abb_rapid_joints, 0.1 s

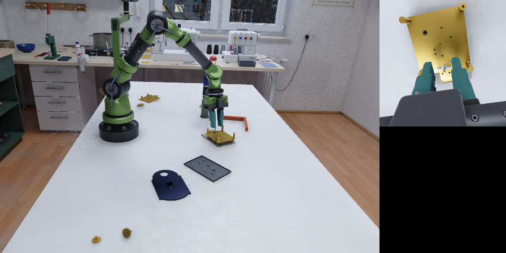R joints 19 29 26 109 -47 52 78, 423 -22 66, 10 -17 -98, -90 -44 -1, 27. Camera 222 -1189 571, 7 91 -41, 100 -5 4
MoveAbsJ [18.8,29.0,25.9,108.7,-46.7,51.9,78.1], vmax, fine, tool0;
g_MoveTo 26.6;

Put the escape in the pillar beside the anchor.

MoveAbsJ [21.1,26.4,25.9,109.9,-45.3,52.6,76.0], vmax, fine, tool0;
